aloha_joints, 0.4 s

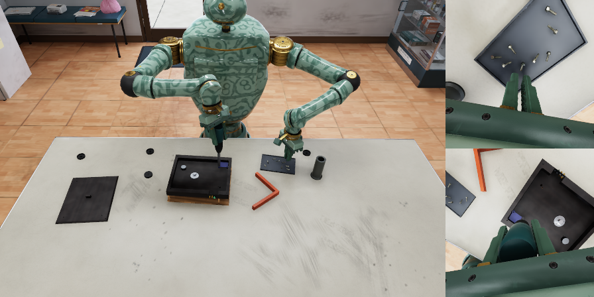R joints 104 24 -85 106 115 -100 70, 496 -23 200, 19 18 -97, 69 -72 0, 37. L joints 85 62 -95 121 -135 93 -31, 418 270 33, 0 0 -100, -91 -42 0, 7. Torso joints 244. Base. Camera 1406 -3 991, -74 -1 -68, -1 100 0
[1.489, 1.075, -1.650, 2.112, -2.354, 1.627, -0.548, 0.06, 1.811, 0.414, -1.483, 1.855, 1.999, -1.753, 1.226, 0.34, 0.244, 0.000, 0.000, 0.000]

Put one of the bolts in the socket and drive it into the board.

[1.490, 1.074, -1.650, 2.111, -2.353, 1.628, -0.549, 0.08, 1.806, 0.411, -1.490, 1.849, 2.001, -1.755, 1.224, 0.00, 0.244, 0.000, 0.000, 0.000]
